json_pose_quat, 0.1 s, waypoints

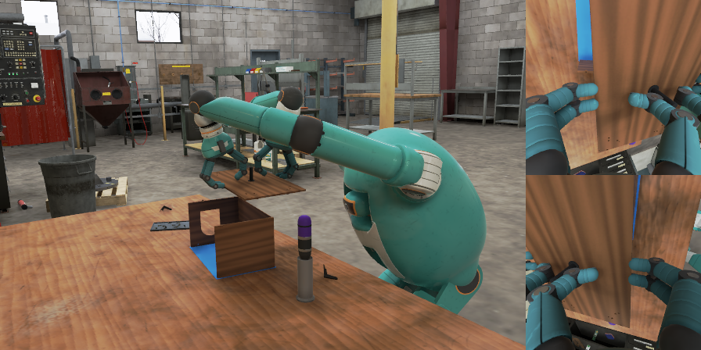R 419 -8 1032, 29 6 -95, -93 -20 -30, 38, tips 0 -28 130, 12 27 131, -12 27 131. L 548 22 1032, -28 -6 -96, -94 -20 29, 38, tips 0 28 130, 12 -27 131, -12 -27 131. Base. Camera 788 1296 1319, -25 -95 -20, -97 26 -3
{"right": {"position": [0.419, -0.008, 1.032], "rotation": [0.117, -0.770, 0.620, -0.094], "gripper": 0.038, "thumb": [0.000, -0.028, 0.130], "index": [0.012, 0.027, 0.131], "middle": [-0.012, 0.027, 0.131]}, "left": {"position": [0.548, 0.022, 1.032], "rotation": [0.114, 0.769, -0.622, -0.092], "gripper": 0.038, "thumb": [0.000, 0.028, 0.130], "index": [0.012, -0.027, 0.131], "middle": [-0.012, -0.027, 0.131]}, "base": [0.000, 0.000, 0.000]}

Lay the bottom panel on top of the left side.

{"right": {"position": [0.421, -0.009, 1.032], "rotation": [0.120, -0.771, 0.618, -0.096], "gripper": 0.035, "thumb": [0.000, -0.029, 0.130], "index": [0.012, 0.024, 0.129], "middle": [-0.012, 0.024, 0.129]}, "left": {"position": [0.546, 0.021, 1.032], "rotation": [0.114, 0.768, -0.623, -0.093], "gripper": 0.035, "index": [0.012, -0.024, 0.130], "middle": [-0.012, -0.024, 0.130]}, "base": [0.007, -0.016, -0.011]}
